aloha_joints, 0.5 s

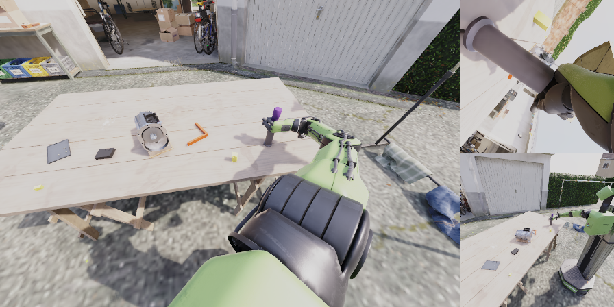R joints -15 68 37 77 -27, 399 -658 127, 97 -24 -5, 24 97 -7, 0, tips 10 57 120, 19 43 118, 6 47 74, -9 35 62. Torso joints 629. Base. Head -48 50. Camera 102 -58 620, 43 -48 -77, -74 -67 0
[-0.255, 1.192, 0.648, 1.348, -0.472, 0.00, 0.010, 0.057, 0.120, 0.019, 0.043, 0.118, 0.006, 0.047, 0.074, -0.009, 0.035, 0.062, 0.629, 0.000, 0.000, 0.000, -0.838, 0.871]

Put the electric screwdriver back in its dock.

[-0.260, 1.193, 0.649, 1.349, -0.471, 0.98, 0.015, -0.006, 0.125, 0.021, 0.105, 0.125, 0.004, 0.105, 0.125, -0.012, 0.102, 0.123, 0.629, 0.000, 0.000, 0.000, -0.836, 0.872]
